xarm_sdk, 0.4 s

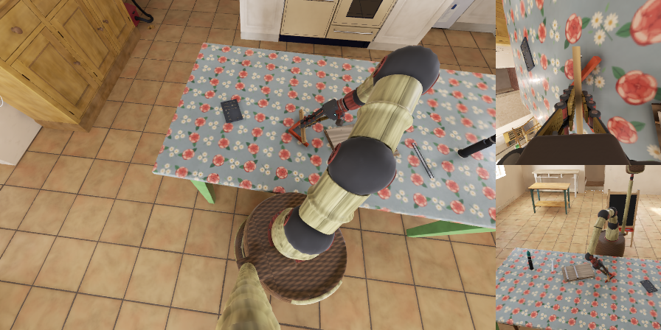R 500 -298 815, 23 62 -75, -26 -71 -66, 14. Base. Camera 33 167 1632, 38 -13 -91, -31 -95 0
arm.set_servo_cartesian([500.2, -298.0, 815.4, -138.9, -0.1, -20.5])
arm.set_gripper_position(88)
base.move(0.0, 0.0, 0.0)

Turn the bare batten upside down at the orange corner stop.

arm.set_servo_cartesian([499.5, -300.4, 804.4, -119.8, -0.4, -20.9])
arm.set_gripper_position(0)
